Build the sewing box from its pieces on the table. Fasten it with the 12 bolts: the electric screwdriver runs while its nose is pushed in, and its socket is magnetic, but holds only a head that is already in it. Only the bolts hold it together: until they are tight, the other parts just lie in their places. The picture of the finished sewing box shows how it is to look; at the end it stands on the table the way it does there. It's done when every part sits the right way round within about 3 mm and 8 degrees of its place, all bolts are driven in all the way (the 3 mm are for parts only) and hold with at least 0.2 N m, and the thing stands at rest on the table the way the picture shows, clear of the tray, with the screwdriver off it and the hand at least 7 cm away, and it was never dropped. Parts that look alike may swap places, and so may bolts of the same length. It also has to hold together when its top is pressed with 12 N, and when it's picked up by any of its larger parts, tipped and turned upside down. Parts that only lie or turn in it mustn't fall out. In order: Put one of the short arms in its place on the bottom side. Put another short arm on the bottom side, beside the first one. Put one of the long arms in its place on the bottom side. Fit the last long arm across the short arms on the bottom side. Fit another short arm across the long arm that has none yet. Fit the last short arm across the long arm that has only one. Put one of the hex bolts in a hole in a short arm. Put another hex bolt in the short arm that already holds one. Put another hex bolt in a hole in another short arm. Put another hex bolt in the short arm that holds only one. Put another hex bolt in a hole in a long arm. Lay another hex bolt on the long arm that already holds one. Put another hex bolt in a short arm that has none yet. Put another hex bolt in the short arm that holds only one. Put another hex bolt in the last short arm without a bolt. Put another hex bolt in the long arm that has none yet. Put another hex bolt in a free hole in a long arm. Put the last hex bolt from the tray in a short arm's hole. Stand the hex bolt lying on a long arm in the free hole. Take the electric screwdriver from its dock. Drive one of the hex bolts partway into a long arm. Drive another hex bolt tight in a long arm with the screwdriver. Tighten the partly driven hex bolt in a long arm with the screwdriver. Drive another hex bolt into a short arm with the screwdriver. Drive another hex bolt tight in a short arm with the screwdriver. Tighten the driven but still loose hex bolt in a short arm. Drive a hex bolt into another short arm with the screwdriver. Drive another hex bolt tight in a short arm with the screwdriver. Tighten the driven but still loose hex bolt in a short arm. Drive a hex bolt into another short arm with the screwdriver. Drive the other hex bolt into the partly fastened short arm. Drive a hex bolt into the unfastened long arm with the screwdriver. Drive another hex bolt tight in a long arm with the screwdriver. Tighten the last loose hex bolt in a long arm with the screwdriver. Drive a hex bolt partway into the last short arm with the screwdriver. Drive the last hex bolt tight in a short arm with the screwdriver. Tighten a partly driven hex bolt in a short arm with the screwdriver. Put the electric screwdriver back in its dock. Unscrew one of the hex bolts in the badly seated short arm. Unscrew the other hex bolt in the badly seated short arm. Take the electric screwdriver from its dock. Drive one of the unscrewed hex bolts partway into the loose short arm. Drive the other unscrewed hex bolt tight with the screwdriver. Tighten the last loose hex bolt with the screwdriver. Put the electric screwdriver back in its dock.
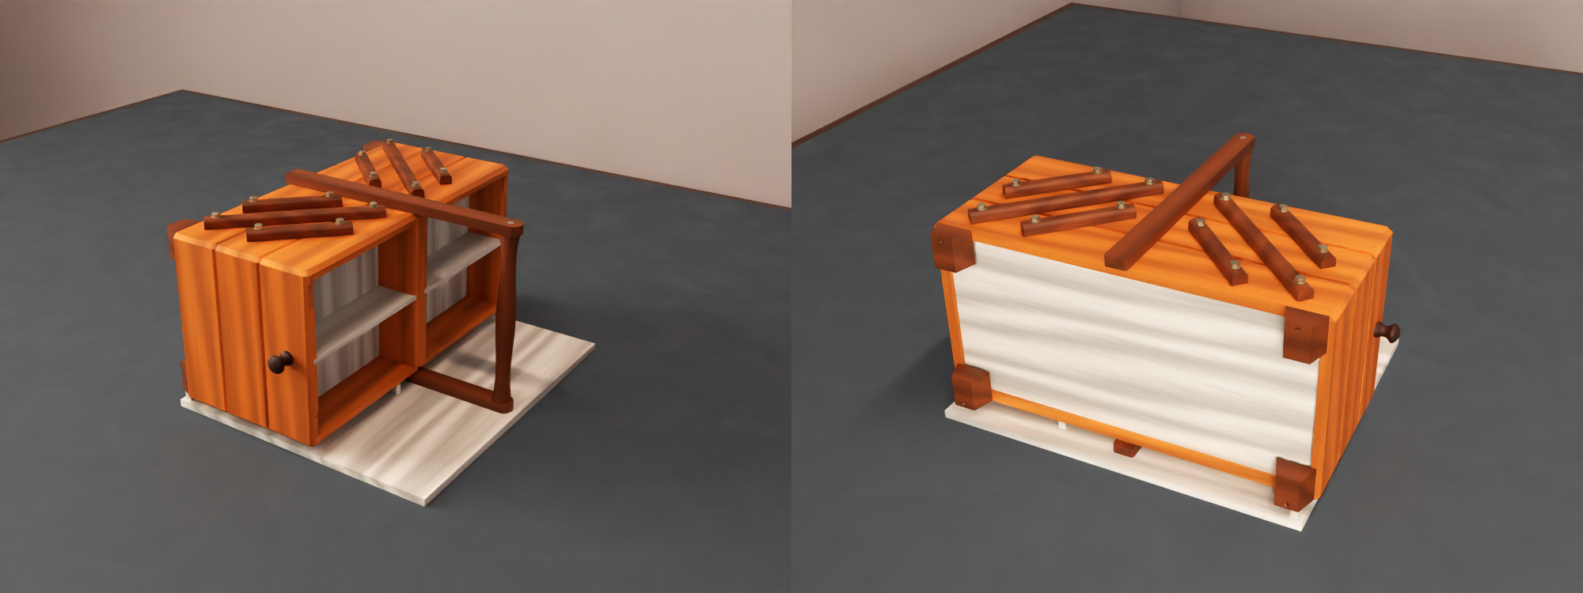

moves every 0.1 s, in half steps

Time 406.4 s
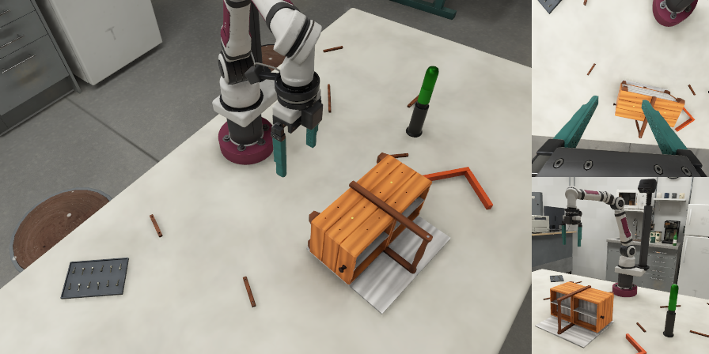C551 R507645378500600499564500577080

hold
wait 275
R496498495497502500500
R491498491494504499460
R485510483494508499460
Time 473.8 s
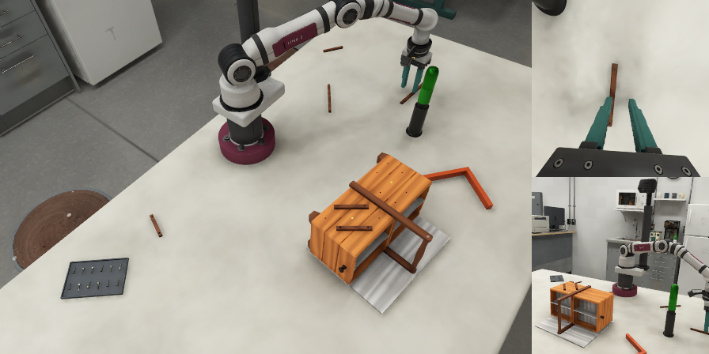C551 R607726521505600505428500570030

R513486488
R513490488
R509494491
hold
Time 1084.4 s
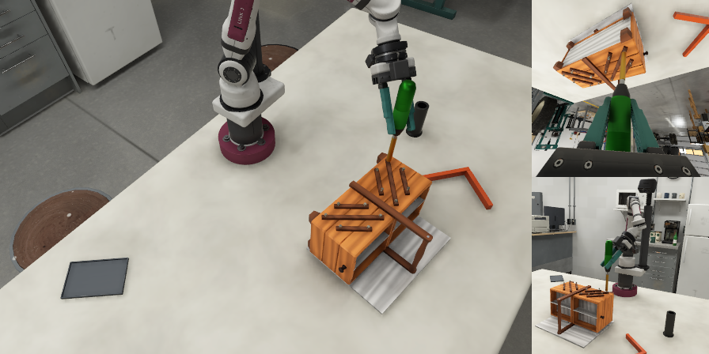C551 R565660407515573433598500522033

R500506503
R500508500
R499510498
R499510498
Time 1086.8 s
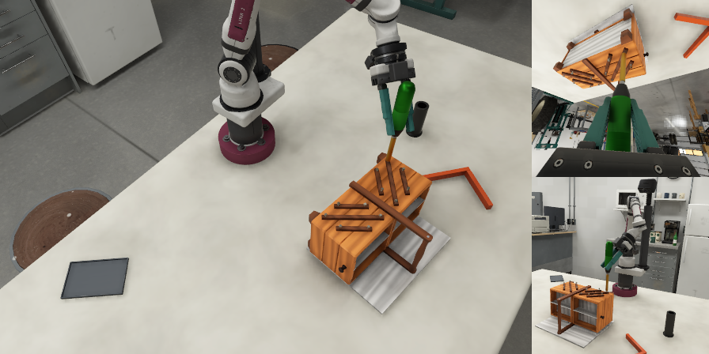C551 R564661408514573433598501522033

hold
hold
R500510500501500502500
hold
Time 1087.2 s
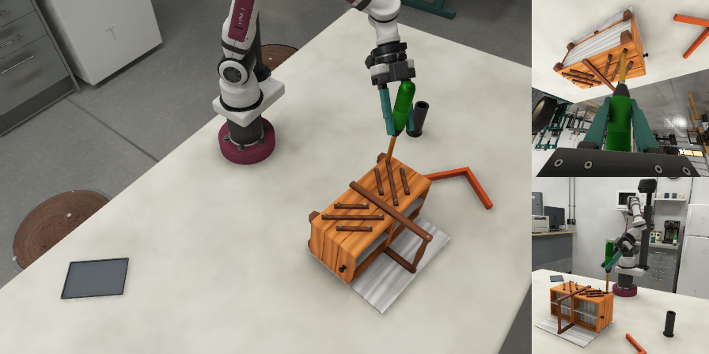C551 R565661408515574434598500522033

hold
hold
hold
hold
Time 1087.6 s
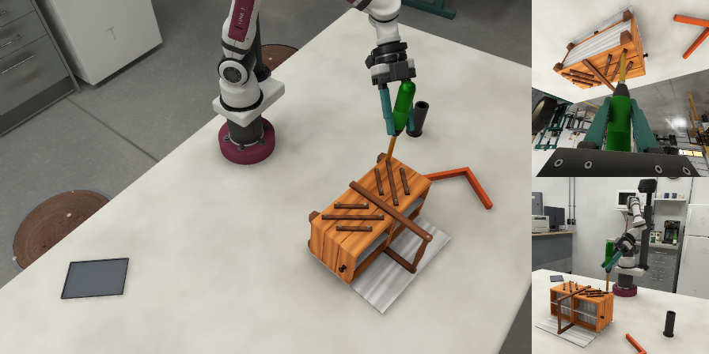C551 R565661408515574434598500522033

R498508497
hold
hold
hold
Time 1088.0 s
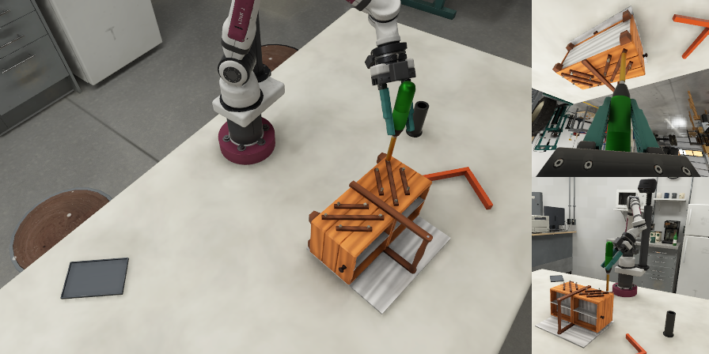C551 R565661408515574434598500522033

hold
hold
hold
hold
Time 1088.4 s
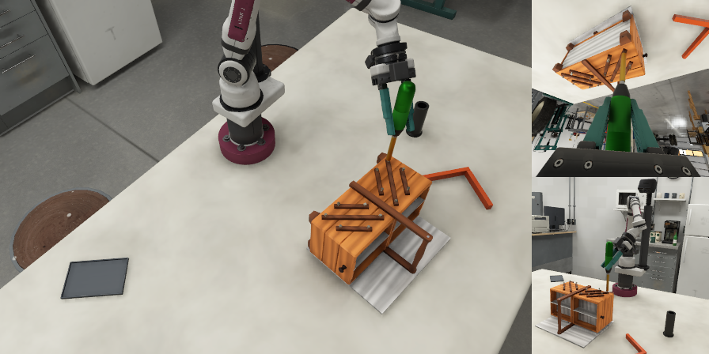C551 R565661408515574434598500522033

hold
hold
R502510499
R500510497
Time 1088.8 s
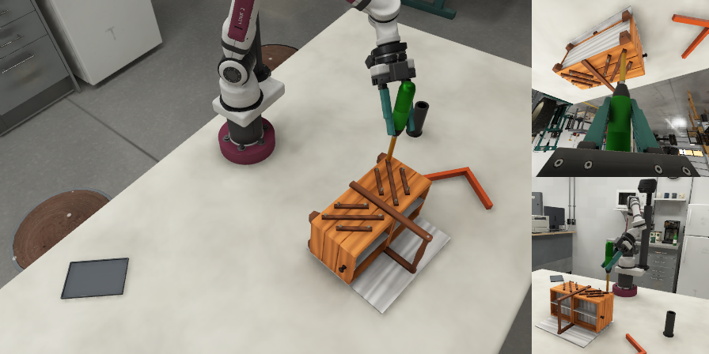C551 R565661408515573434598499522033

hold
hold
hold
hold
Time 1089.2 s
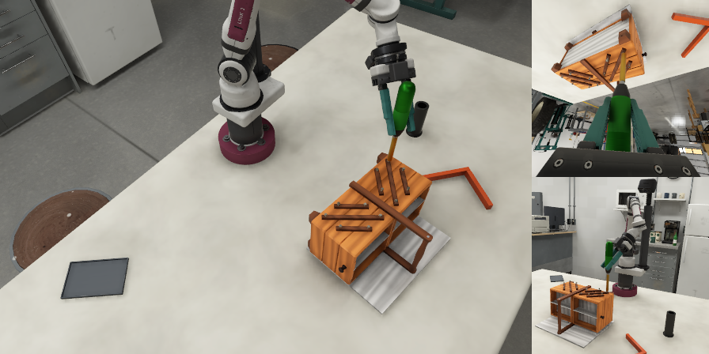C551 R565661408516573433598499522033

hold
hold
hold
hold
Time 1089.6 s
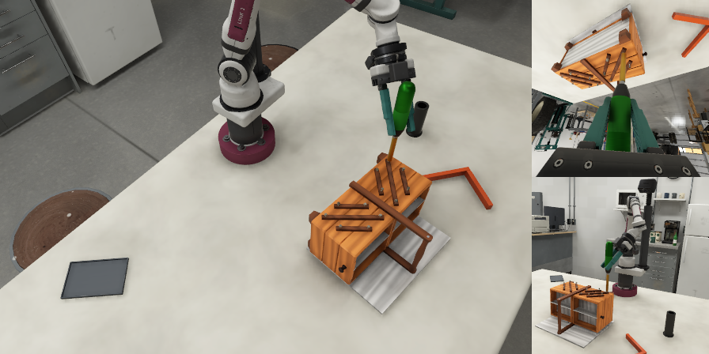C551 R565661408515573433598500522033

hold
hold
hold
hold
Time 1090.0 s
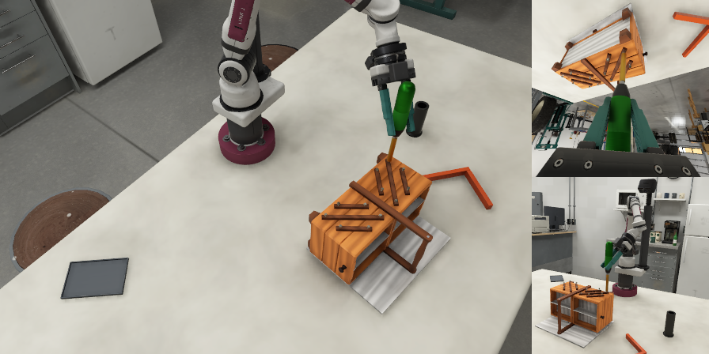C551 R565661408515573433598500522033

hold
hold
hold
hold
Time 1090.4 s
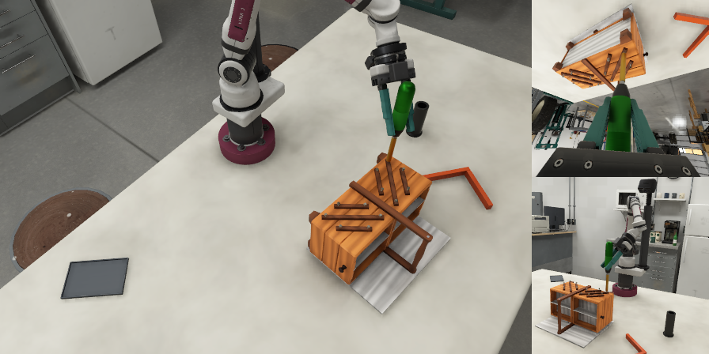C551 R564661408515573433598501522033

hold
R499506496
R497502500
R501498502
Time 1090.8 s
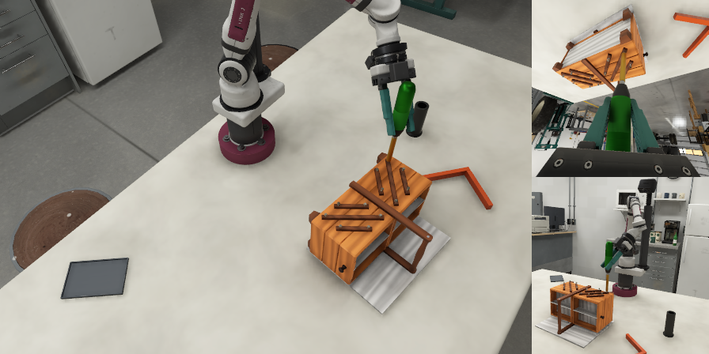C551 R565661408515573433598500522033

R502496499
R499498498
R497496500
R498494501
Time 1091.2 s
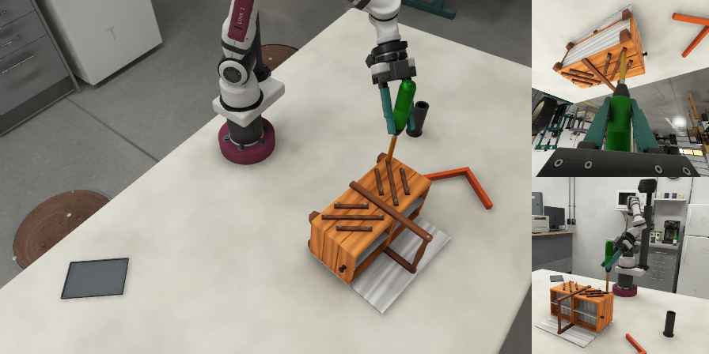C551 R565660408515573434598500522033

R500492500
R501492502
R500492500
hold
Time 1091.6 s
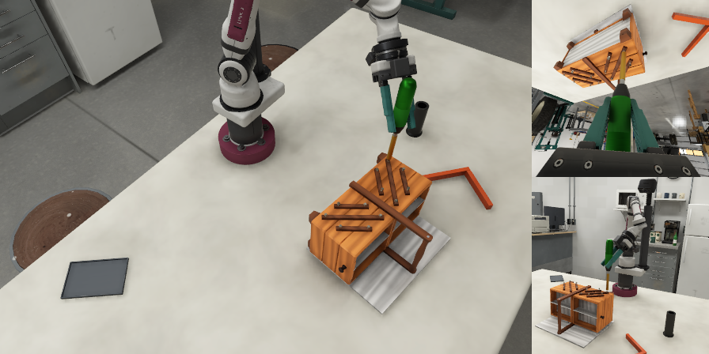C551 R565659408515573434598500522033

hold
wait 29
R500500500
R500504500
R500506500
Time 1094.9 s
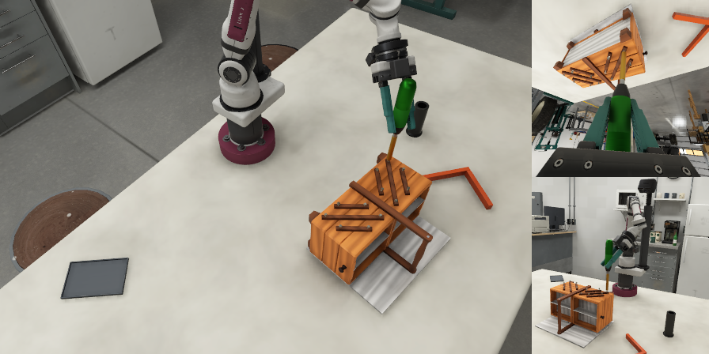C551 R565659408515573434598500522033

R500506500
R500506500
R500506500
R498506501
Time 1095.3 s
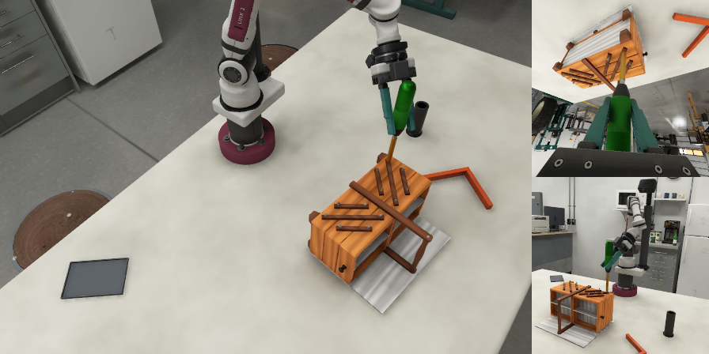C551 R565660408515573434598500522033

R498508501
R497510500
hold
hold
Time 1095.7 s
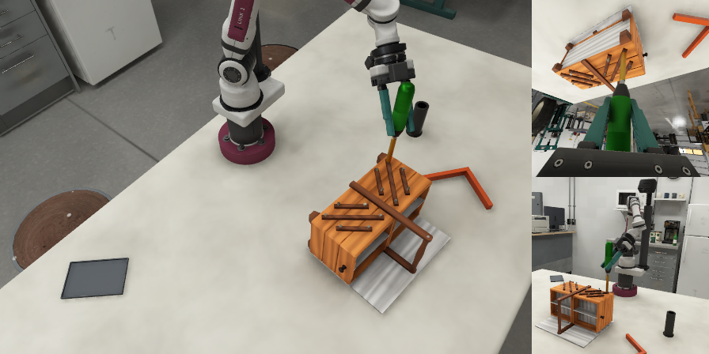C551 R565661408515573434598499522033

R500506500
hold
hold
hold
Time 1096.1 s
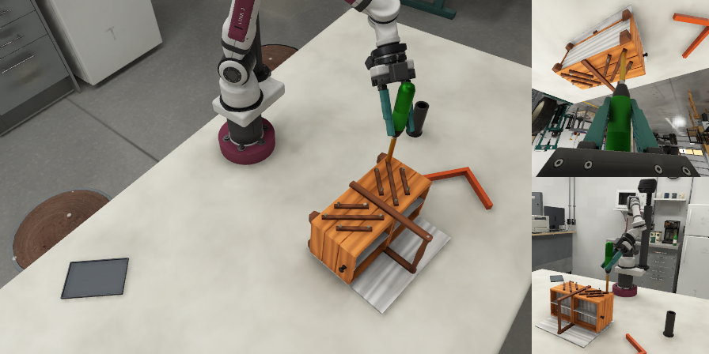C551 R565661408515573434598500522033

hold
hold
hold
hold
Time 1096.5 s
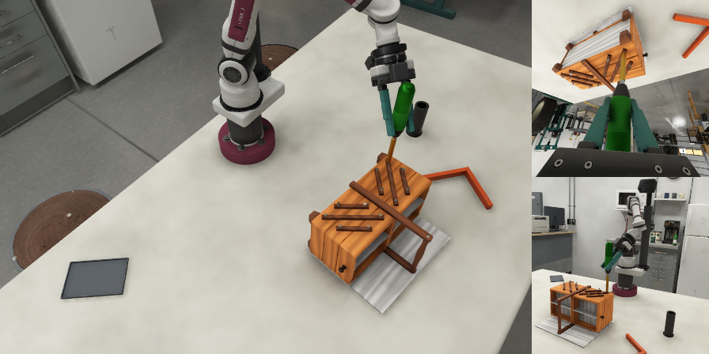C551 R565661408515573434598500522033

hold
hold
hold
hold
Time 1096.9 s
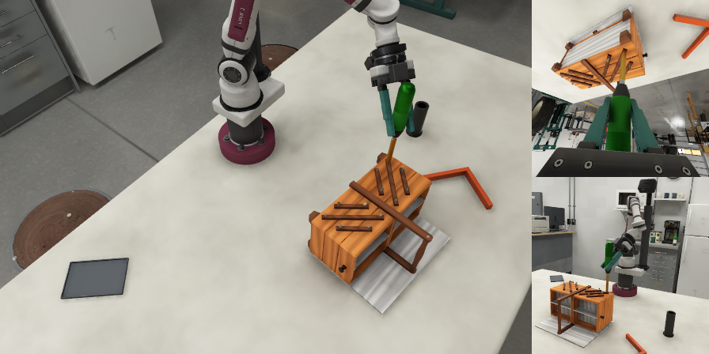C551 R565662408516573434597500523033

hold
hold
hold
hold
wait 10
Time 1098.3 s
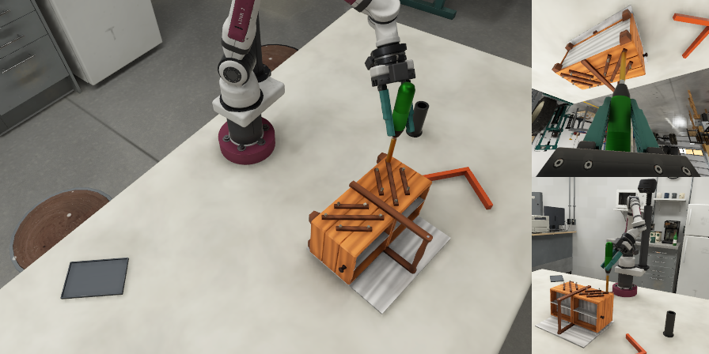C551 R565661408515573434598500522033

hold
hold
hold
hold
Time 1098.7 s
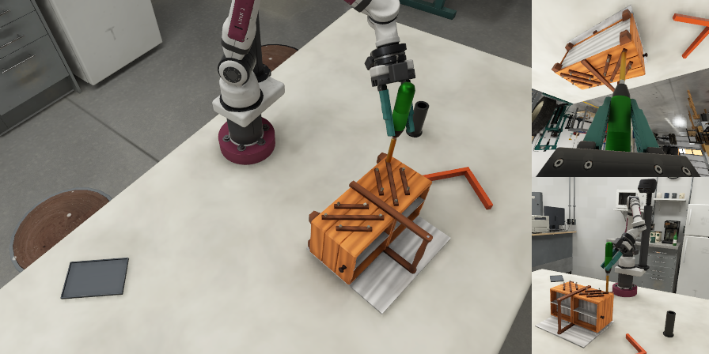C551 R565661408515573434598500522033

hold
hold
hold
hold
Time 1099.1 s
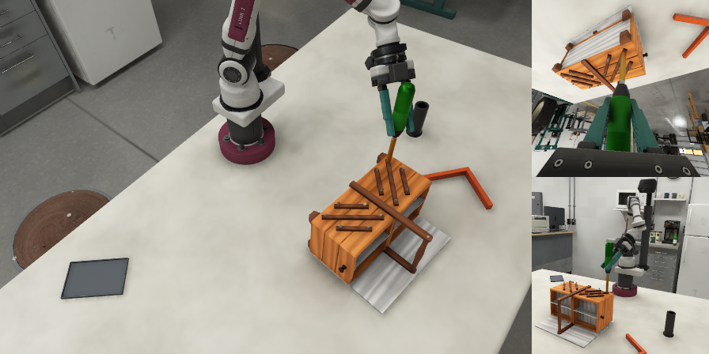C551 R565661408515573434598500522033

hold
hold
hold
hold
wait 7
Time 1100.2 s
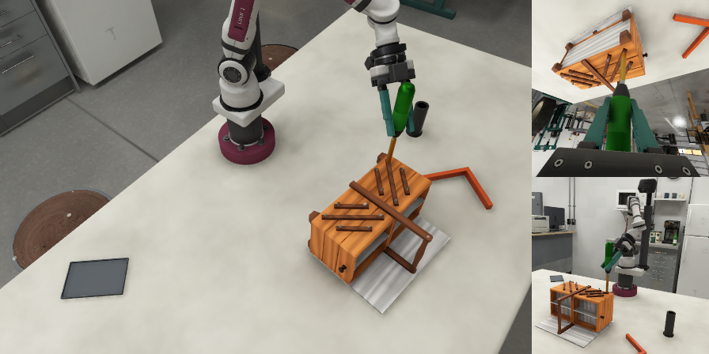C551 R565661408516573434597500522033

hold
hold
hold
hold
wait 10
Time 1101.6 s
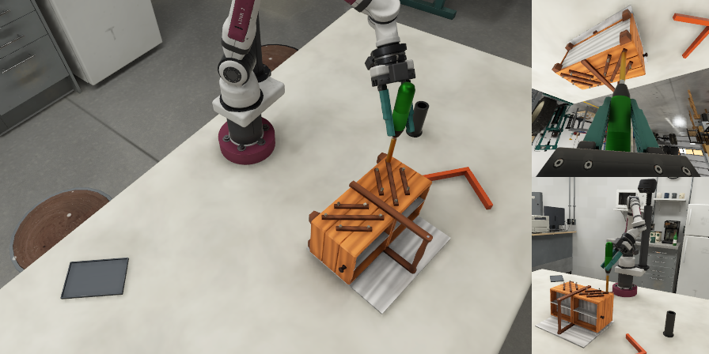C551 R565661408515573434598500522033

hold
hold
hold
hold
hold
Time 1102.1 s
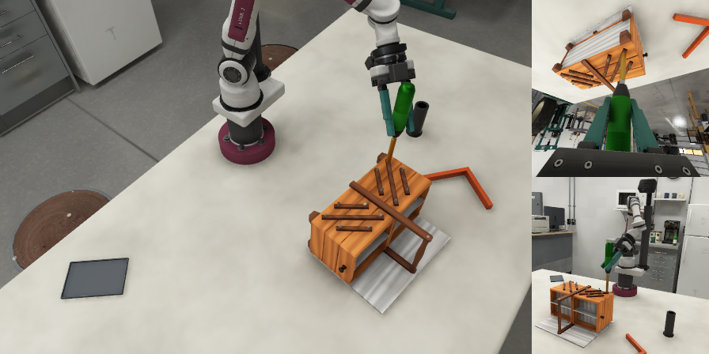C551 R565661408515573434598500522033

R500502500
R500498500
R498492501
R498488501
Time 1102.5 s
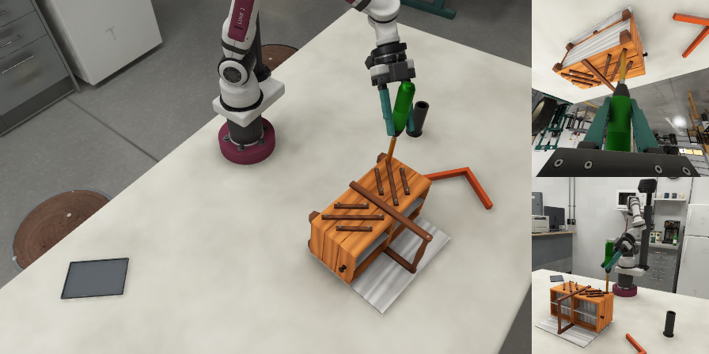C551 R565661408515573434598500522033

R500484500
R499488498
R498488497
R494486495500502500500
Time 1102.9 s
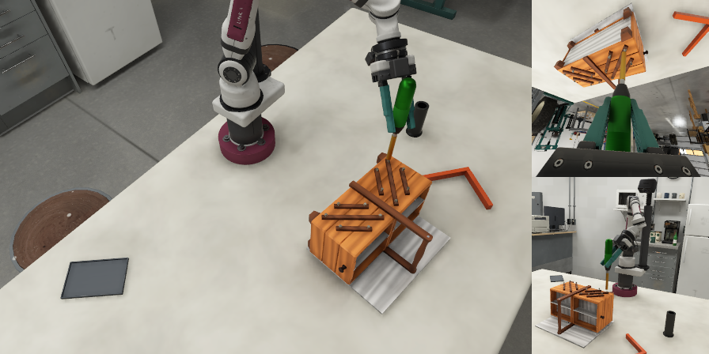C551 R564658407515573434598500522033

R478486484500508500500
R465490471497514500500
R465494471497514500500
R472498478498510501500
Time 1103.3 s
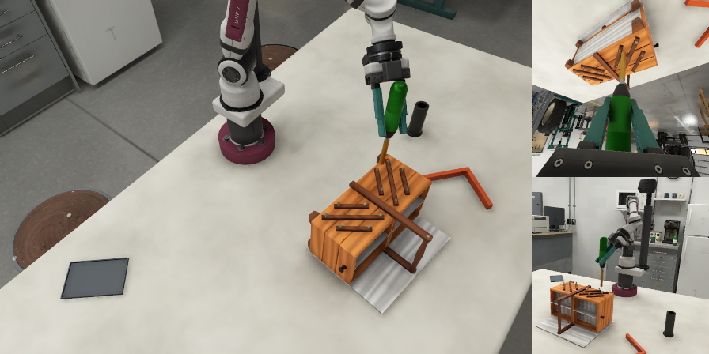C551 R558656402510573432599500514033

R485500489
hold
R498498501
hold
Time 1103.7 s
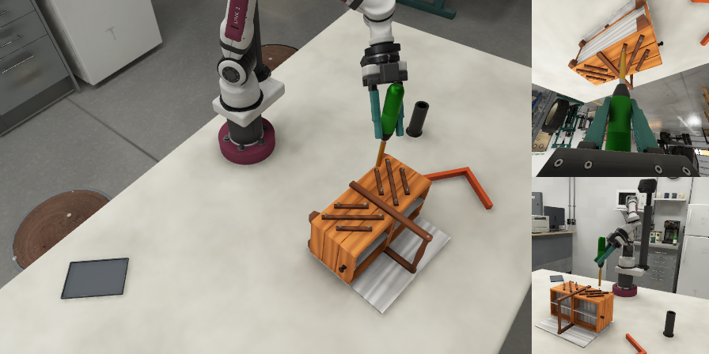C551 R556657401508573432599500512033

hold
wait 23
R500502500502500499500
R499508498
R498510497
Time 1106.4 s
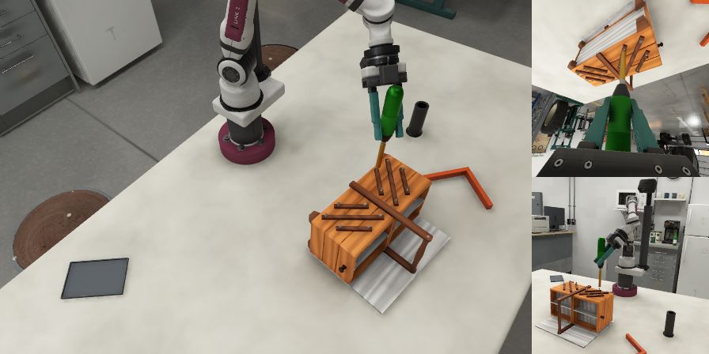C551 R556658401509573432599500512033

R499506498
R500504500
R501504502
R501504502
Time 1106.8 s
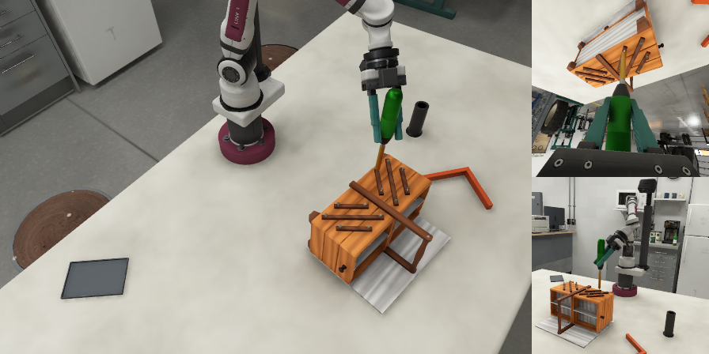C551 R556659401509573432599500512033

R504502502
R504500502
hold
hold
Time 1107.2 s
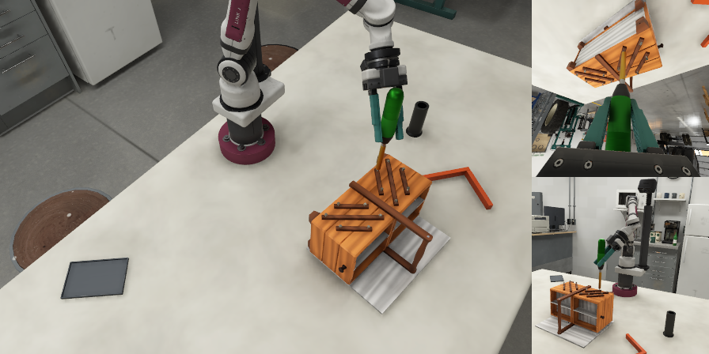C551 R557659401508573432599500512033

hold
hold
hold
hold
hold
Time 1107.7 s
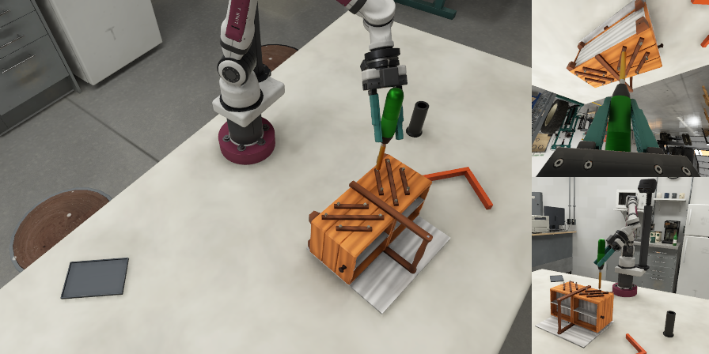C551 R557659401508573432599500512033

hold
hold
hold
hold
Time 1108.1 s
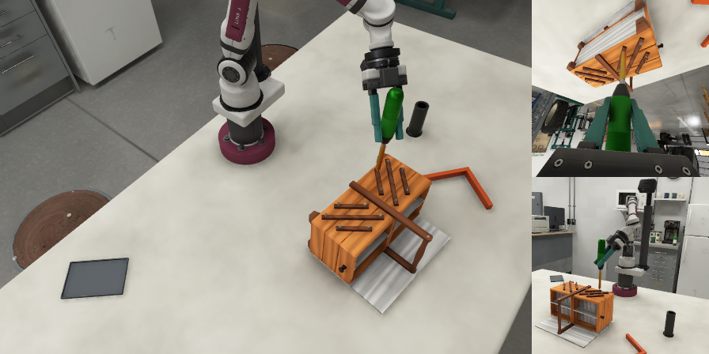C551 R557659401508573432599500512033

hold
hold
R500506500
R502510499
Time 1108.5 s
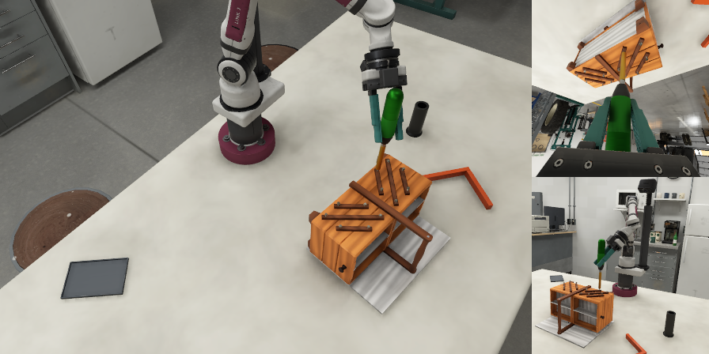C551 R557660401508573432599500512033

R502510499
hold
hold
hold
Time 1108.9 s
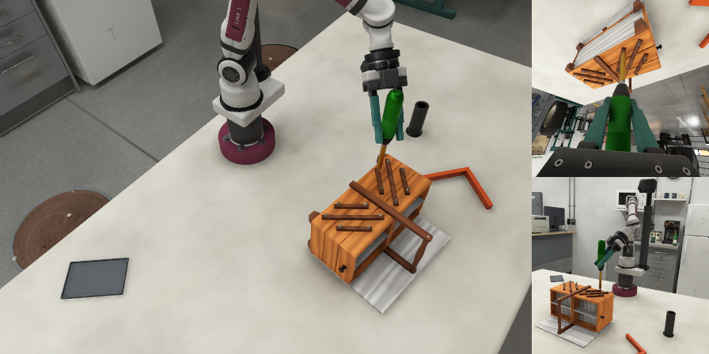C551 R557660401509573433599499513033

hold
hold
R496506498
hold
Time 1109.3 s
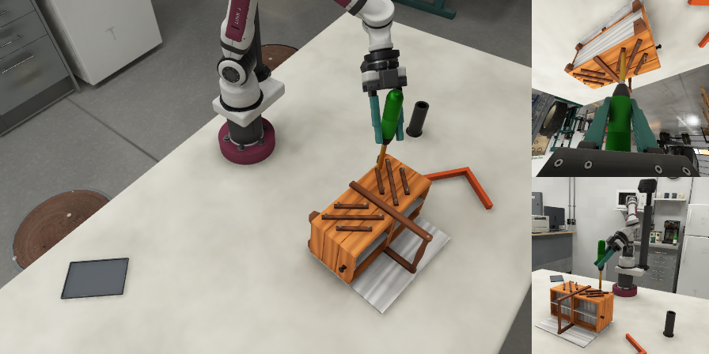C551 R557660401510573433599498513033

R496506495
hold
hold
hold
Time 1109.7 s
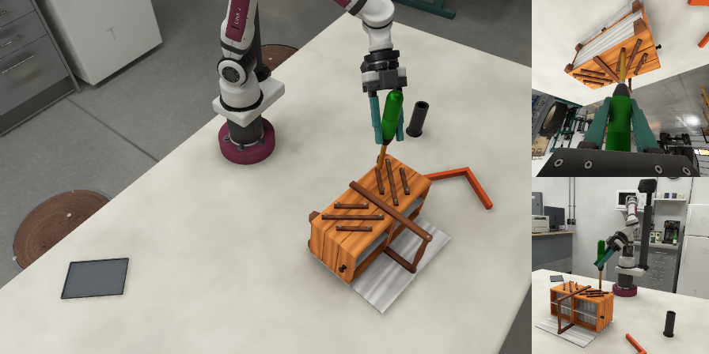C551 R557660401510574433599498513033

R498506497
hold
hold
R495506496
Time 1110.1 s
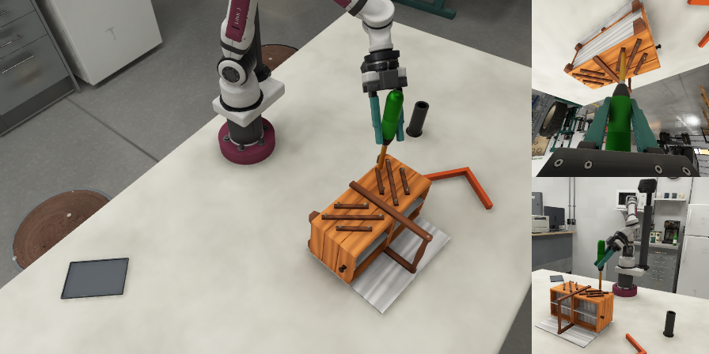C551 R557660401510574433599498513033

hold
hold
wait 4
R496504498
R496502498
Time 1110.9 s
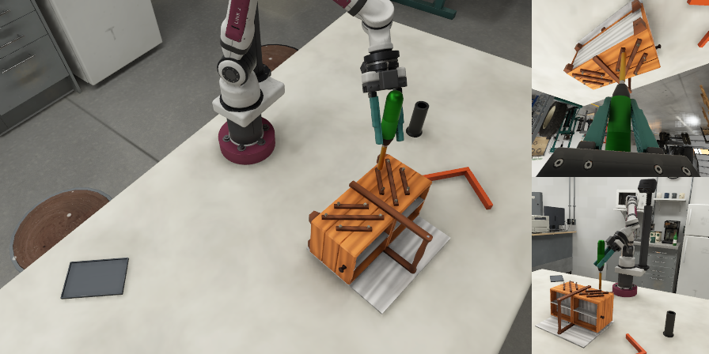C551 R557660401510574433599498513033

R496500498
R493498497
R494498499
R496498498
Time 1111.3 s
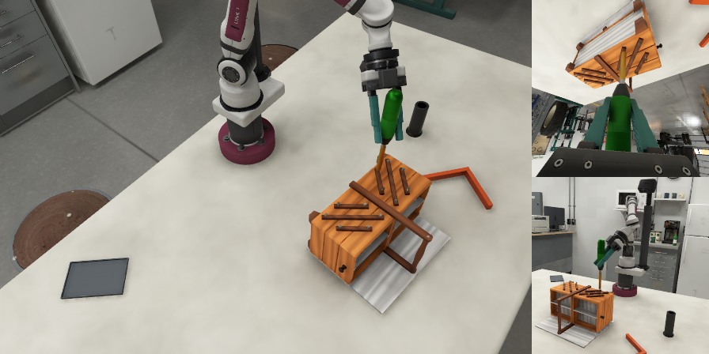C551 R557660401509573433599499513033

R500494500
R500492500
R500492500
R500494500
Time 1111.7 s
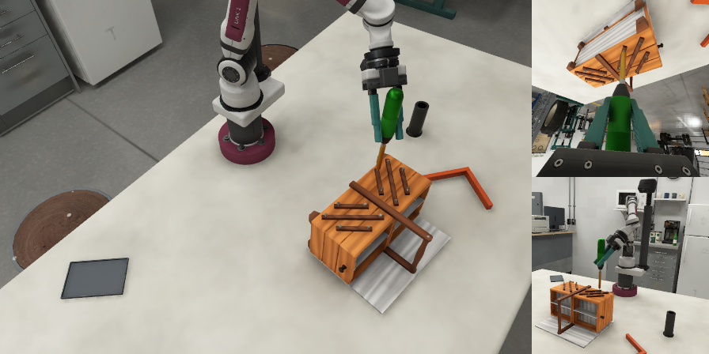C551 R557659401509573432599500512033

hold
hold
hold
hold
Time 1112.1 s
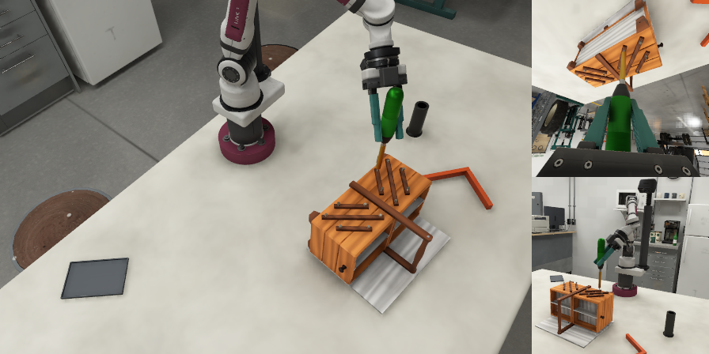C551 R557659401509573432599500512033

hold
hold
hold
hold
